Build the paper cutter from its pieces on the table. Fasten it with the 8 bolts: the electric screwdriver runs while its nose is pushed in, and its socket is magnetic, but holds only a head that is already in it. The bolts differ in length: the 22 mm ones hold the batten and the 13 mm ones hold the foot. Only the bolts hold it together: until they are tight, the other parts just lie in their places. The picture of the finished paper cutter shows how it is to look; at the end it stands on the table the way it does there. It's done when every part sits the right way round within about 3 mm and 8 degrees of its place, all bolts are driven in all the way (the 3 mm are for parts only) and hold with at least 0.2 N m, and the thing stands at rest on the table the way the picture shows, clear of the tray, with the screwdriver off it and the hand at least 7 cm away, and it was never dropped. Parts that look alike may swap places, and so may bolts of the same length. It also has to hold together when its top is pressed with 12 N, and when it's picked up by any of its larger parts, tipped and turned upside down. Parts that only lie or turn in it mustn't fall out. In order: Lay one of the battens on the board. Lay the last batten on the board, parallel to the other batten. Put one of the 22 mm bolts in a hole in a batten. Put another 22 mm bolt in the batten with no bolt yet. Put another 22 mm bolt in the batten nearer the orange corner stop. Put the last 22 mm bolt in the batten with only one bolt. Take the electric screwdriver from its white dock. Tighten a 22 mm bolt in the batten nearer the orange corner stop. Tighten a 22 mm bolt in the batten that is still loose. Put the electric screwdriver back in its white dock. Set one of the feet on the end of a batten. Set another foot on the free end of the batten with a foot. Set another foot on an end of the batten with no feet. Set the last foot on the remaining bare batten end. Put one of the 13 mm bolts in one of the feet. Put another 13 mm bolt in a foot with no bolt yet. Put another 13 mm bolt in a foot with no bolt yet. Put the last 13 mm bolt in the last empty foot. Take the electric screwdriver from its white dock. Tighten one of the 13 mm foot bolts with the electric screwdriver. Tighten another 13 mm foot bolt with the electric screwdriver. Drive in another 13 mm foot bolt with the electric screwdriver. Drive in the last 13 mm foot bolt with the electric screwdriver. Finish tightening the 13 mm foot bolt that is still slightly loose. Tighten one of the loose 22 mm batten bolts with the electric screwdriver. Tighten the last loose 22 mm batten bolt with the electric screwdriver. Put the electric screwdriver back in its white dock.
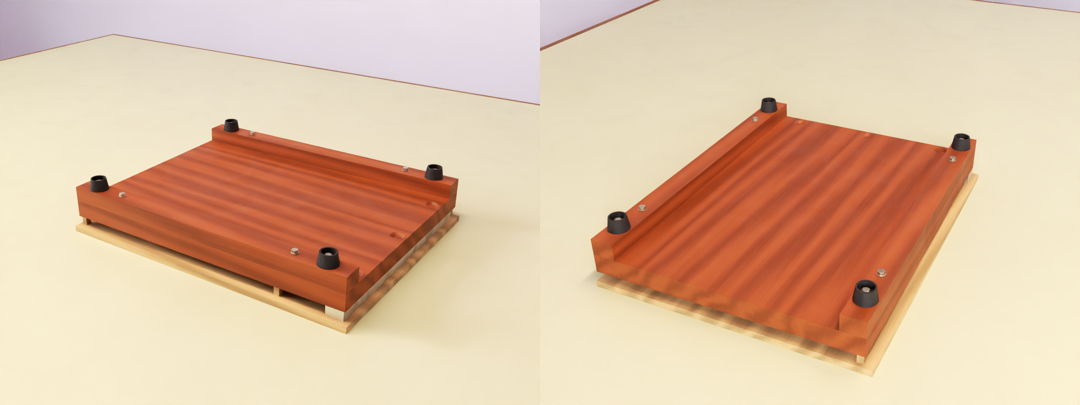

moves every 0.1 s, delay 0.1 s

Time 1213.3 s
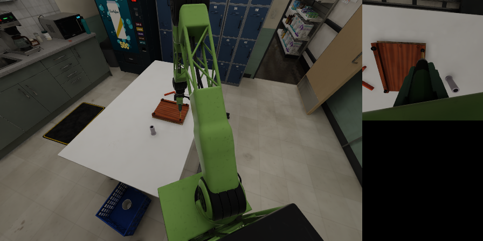C550 R499692444500600500498500400027e508521404 E481550

hold
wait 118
R496499501500497500500
R490499503500493500500
R486503504500489500500
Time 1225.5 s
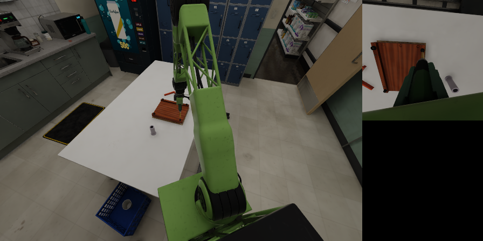C550 R498692445500600500502500400027e507521404 E481550

R485506504500488500500
R490508503500491500500
R497509502
R501507501500499500500
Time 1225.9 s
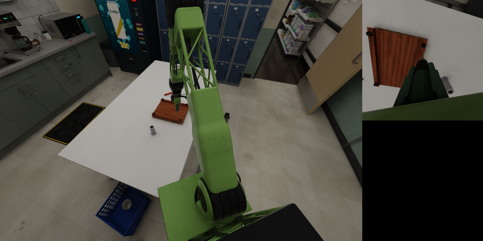C550 R493695446500600500516500401027e503525406 E481550

R502504500
hold
hold
hold
